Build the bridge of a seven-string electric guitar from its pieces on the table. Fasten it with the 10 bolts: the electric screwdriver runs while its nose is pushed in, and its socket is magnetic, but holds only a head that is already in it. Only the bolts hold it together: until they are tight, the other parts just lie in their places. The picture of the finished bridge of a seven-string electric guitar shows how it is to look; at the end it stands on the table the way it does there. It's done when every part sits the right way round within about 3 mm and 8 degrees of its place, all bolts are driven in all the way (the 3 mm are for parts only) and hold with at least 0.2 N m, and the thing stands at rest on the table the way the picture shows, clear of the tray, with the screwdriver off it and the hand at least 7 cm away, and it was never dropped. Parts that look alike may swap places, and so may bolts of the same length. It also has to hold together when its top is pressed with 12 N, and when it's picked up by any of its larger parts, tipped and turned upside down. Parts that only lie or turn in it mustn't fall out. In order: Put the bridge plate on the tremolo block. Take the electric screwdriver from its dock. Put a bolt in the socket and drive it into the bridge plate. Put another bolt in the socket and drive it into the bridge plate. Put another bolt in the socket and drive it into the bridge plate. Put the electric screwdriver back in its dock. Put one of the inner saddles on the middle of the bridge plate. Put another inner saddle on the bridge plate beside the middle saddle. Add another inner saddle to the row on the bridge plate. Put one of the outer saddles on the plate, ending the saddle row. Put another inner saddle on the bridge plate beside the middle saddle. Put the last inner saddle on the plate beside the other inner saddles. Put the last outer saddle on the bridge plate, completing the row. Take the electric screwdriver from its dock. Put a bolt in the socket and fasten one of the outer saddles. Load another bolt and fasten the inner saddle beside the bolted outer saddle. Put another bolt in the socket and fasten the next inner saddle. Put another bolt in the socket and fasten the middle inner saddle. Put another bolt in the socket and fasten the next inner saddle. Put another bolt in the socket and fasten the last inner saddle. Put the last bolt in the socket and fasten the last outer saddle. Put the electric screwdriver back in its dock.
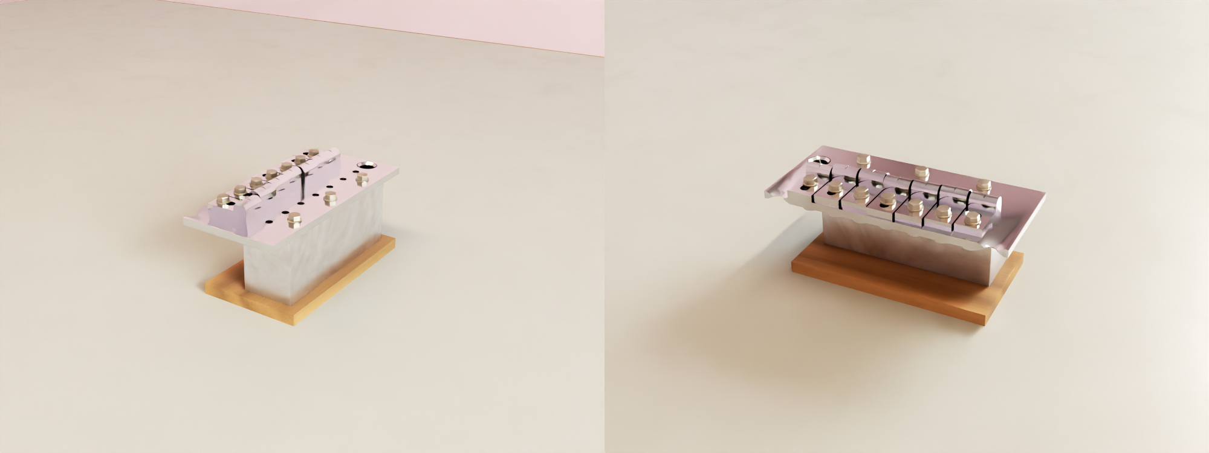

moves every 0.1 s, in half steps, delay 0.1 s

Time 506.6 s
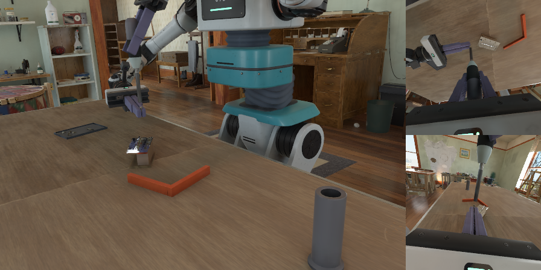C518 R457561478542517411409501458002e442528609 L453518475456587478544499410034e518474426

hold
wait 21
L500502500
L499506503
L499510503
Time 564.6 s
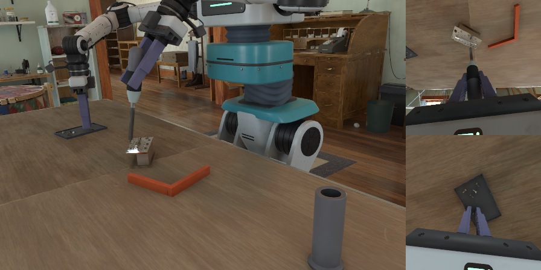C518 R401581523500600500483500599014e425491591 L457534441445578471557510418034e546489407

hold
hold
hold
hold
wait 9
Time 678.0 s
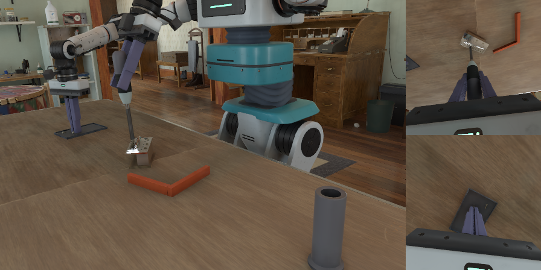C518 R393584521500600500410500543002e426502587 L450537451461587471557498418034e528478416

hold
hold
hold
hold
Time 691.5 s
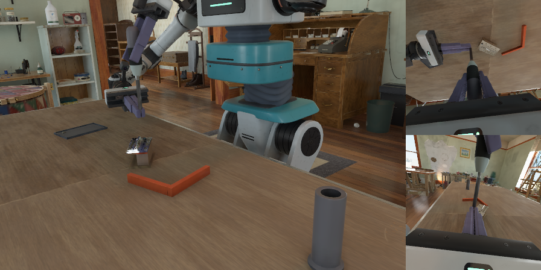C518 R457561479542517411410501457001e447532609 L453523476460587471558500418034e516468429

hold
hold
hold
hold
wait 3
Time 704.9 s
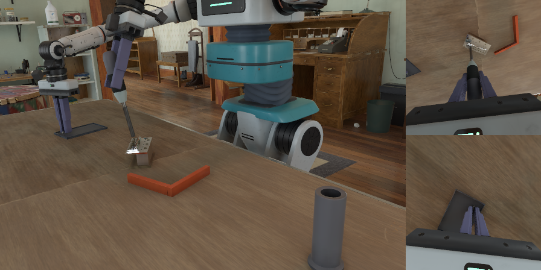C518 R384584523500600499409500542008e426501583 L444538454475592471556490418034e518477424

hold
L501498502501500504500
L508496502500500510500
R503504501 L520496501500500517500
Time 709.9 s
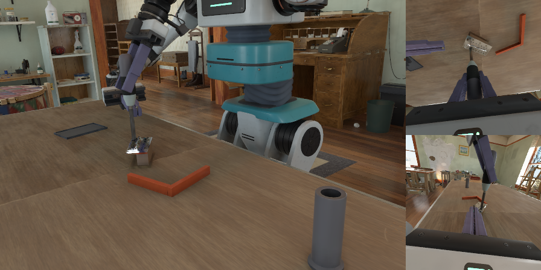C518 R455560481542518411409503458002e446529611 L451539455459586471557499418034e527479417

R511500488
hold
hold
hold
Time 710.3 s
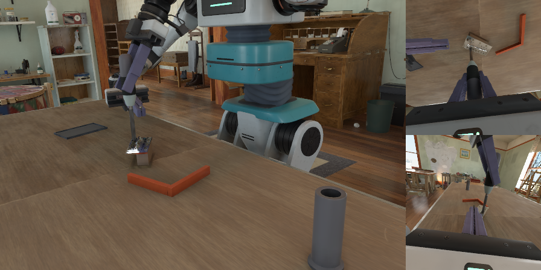C518 R457560479542516411410501457002e447532609 L451539455459586471557499418034e527479417

L502512499
hold
L502512499
hold
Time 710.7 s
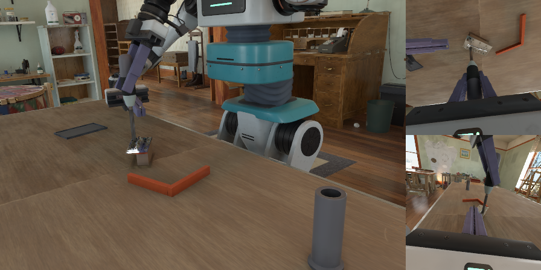C518 R457560479542516411410501457002e447532609 L451540454459586471557499418034e527479417

L503514501
R499502498
hold
L501514502
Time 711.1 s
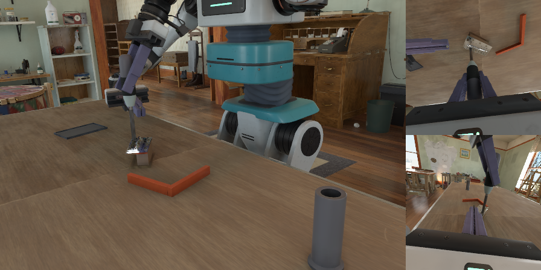C518 R457560479542516411410501457002e447532609 L451540454459586471557499418034e527479417

L502516503
hold
hold
L503516501
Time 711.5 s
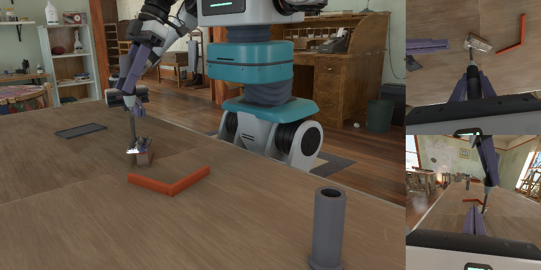C518 R457560479542517411410501457002e447532609 L451540455459586470557499418034e527479417

hold
hold
L503514501
hold
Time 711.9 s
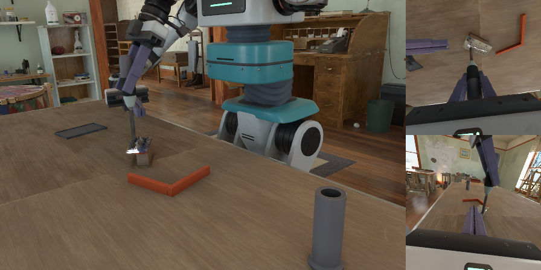C518 R457560479542517411410501457002e447532609 L451540455459586470557499418034e527480417

hold
hold
hold
hold
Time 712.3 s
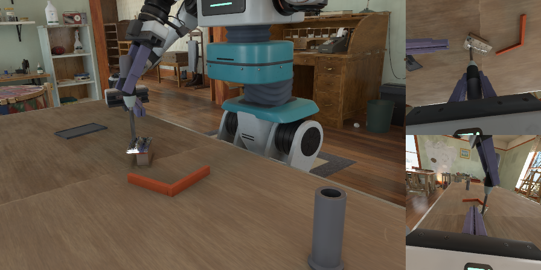C518 R457560479542517411410501457002e447532609 L451540455459586470557499418034e527480417

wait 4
L503512501
L502508499
L500502500
L500496500e500490500
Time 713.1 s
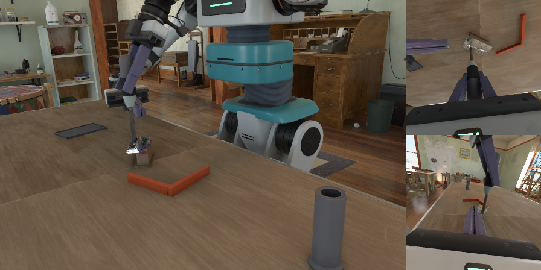C518 R457560479542517411410501457002e447532609 L450540454459586471557499418034e527479417

L499490498
L499482498
L498470501
L500464507
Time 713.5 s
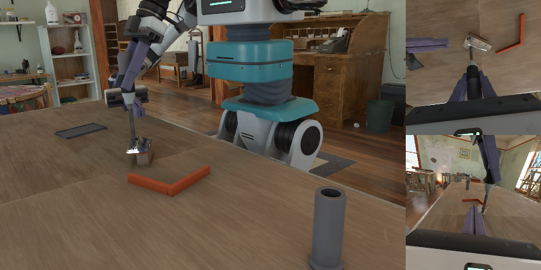C518 R457561478542517411410501457002e448531608 L450537454460587472557499418034e527478417

L500460517
L500454529
L505448547
L509444559500498500500e470462535
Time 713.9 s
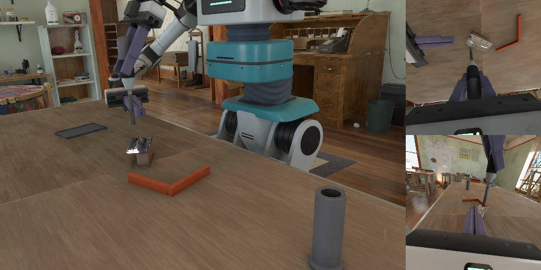C518 R457560478542517411410501457002e448531608 L450528459460587471557499418034e525473419

L510450561
L508462555
L506476544
L505488533
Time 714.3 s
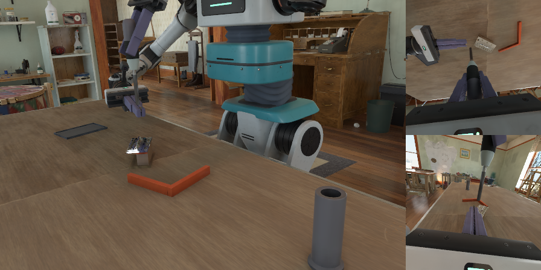C518 R457560478542517411410501457002e447532609 L452518472460587471557499418034e519466426

R500500500 L502496521
L501502509
hold
hold
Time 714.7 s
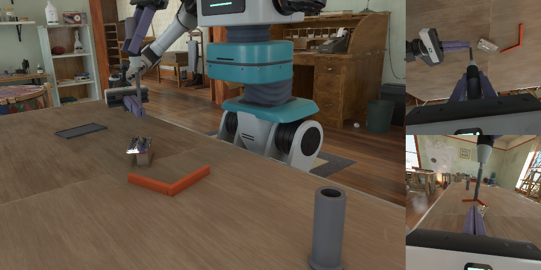C518 R457560478542517411410501457002e447532609 L453518475460587471557499418034e516465429

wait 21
L500500500
L498504501
L498508501
L501512502
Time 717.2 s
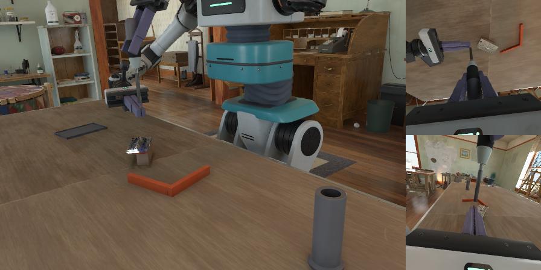C518 R457560478542517411410501457002e447532609 L452519475460587471557499418034e516466429

L501512502
L503510501
L503506501
L502504499
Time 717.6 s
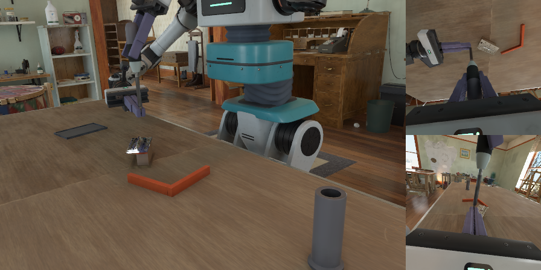C518 R457560478542517411410501457002e447532609 L453521475460587471557499418034e516467429

R500498500 L500504500
L500506500
L501506502
L503508501
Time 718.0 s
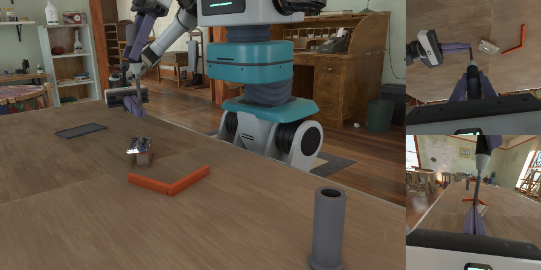C518 R457561479542517411410501457002e447531609 L453522475460587471557499418034e516468429

L503510501
L501510502
hold
L501508502
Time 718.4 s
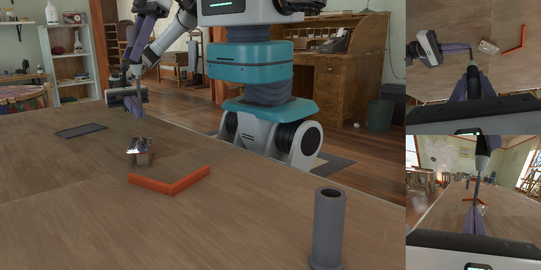C518 R457561479542518411410501457002e447531609 L453523475460587471558499418034e516468429

hold
hold
hold
L502500499
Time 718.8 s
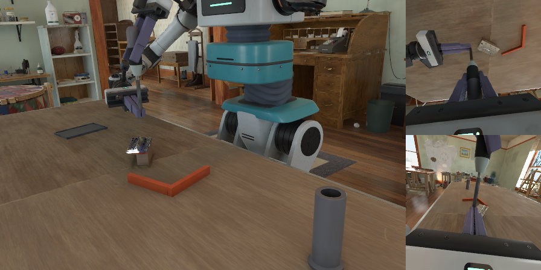C518 R457561478542517411410501457002e447531609 L453524476460587471558499418034e515468429

L502496499
hold
hold
hold
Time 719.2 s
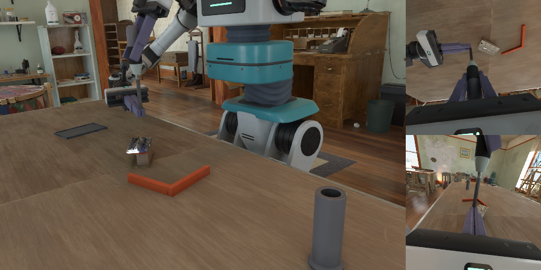C518 R457560478542517411410501457001e447531609 L453523475460587471557499418034e516468429

hold
hold
hold
hold
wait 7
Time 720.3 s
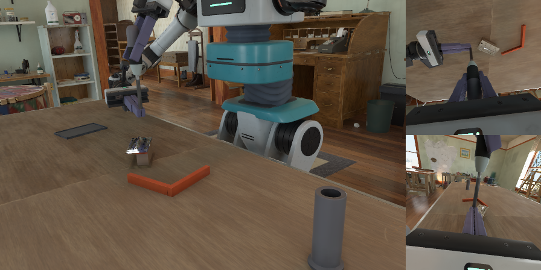C518 R457560478542517411410501457001e447532609 L453523475459587471557499418034e516468429

hold
hold
hold
hold
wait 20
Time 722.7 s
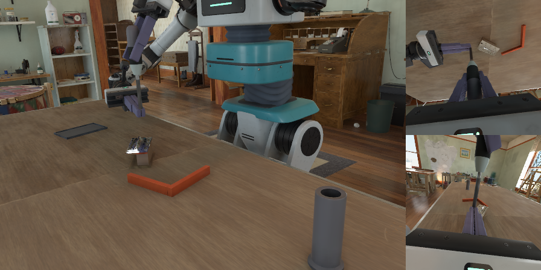C518 R457560478542517411410501457001e447532609 L453523475459587471557499418034e516468429

hold
hold
hold
hold
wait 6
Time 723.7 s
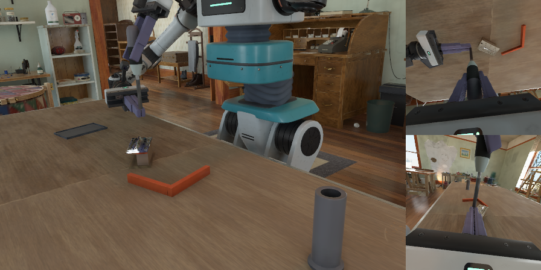C518 R457560478542517411410501457001e447532609 L453523475459587471557499418034e516468429

hold
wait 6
R500500500499500498514
R500500500499500498512
hold
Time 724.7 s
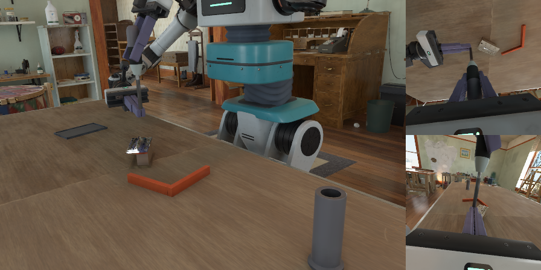C518 R457561478543517411410501457001e447532609 L453523475459587471557499418034e516468429

hold
R501500502
L498496501
hold
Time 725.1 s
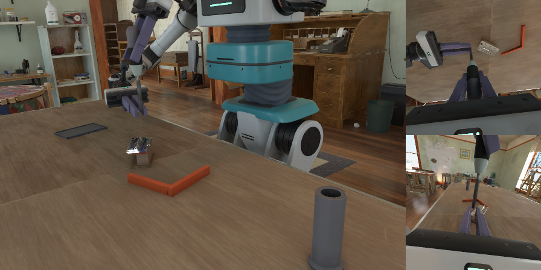C518 R457560478543516411410502457013e447532609 L453523475460587471557499418034e516468429

R498500504
R496500508 L500494500
R491498516501500502500 L501490497
R487496521504500502500 L500488493
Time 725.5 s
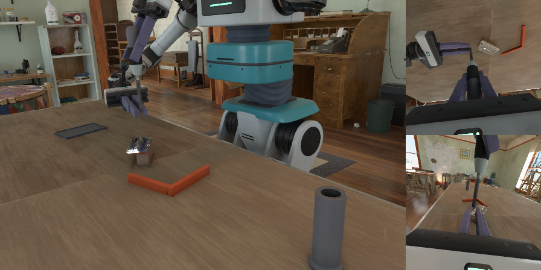C518 R456560479543516411410502457013e447532609 L453523476460587471557499418034e516468429

R480496528511500505500 L494494485499500496500
R475496534518500509500 L486502473499500491500e505496497
R471496536525500512500 L478514460499500488500
R467496537532500515500 L472524449501500487500
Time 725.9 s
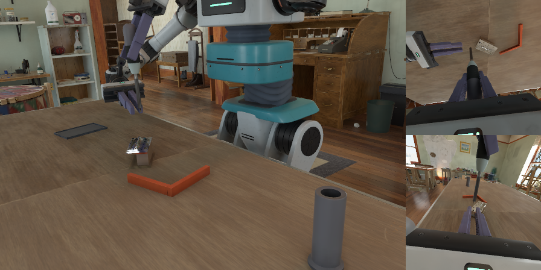C518 R451559486541528413409501458013e443521615 L451523471464589471557496418034e517468428

R461498536536498517500 L473538446501500487500
R458498538540498519500 L475546452499500488500
R454500539542500520500 L480542467499500491500
R454500539541500518500 L485532478500500493500
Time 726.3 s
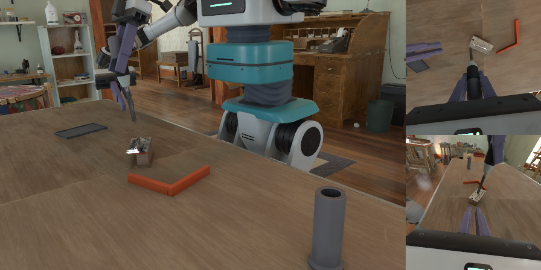C518 R443559495536556425410501457013e437508616 L445532460473592471557491418034e516474427

R456502539541500518500 L494518487
R460502537542500520500 L500510493
R461498536542500520500
R460496537542500520500 L500500500
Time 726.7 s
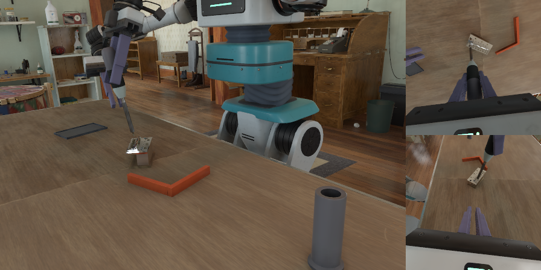C518 R433559503526580447409501458013e433502610 L444536457475593471557490418034e516475426

R457498536541500521500
R457500536541500521500
R460498534540500519500
R462496530538500517500
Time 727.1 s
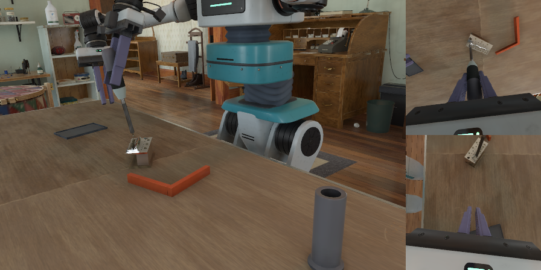C518 R424558511512596474409500458013e428497600 L443536457475593471557490418034e516475426

R469496526532500515500
R476498521525500512500
R483498514517500508500
R490500510511500505500
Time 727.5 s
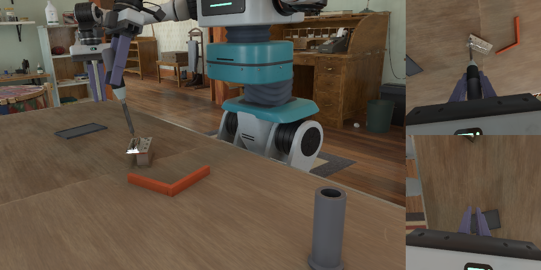C518 R417557516502600496409500458013e426495592 L443536457475592471557490418034e516475426

R493500504507500503500
R498500501
hold
hold
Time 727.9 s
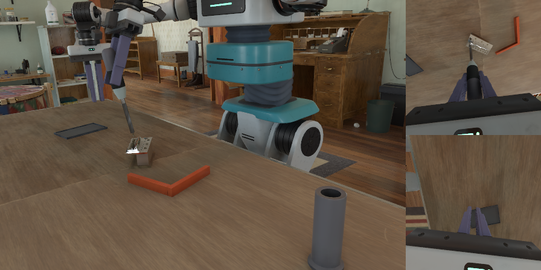C518 R416557517501600500409501459013e425495591 L443536457475593471557490418034e516475426

hold
hold
hold
hold
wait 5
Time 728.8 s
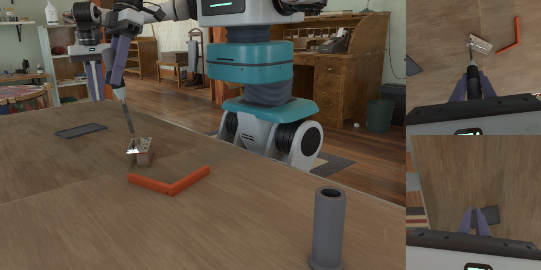C518 R416557517501600500409501458013e425495591 L443536457475593471557490418034e516475426

hold
hold
hold
hold
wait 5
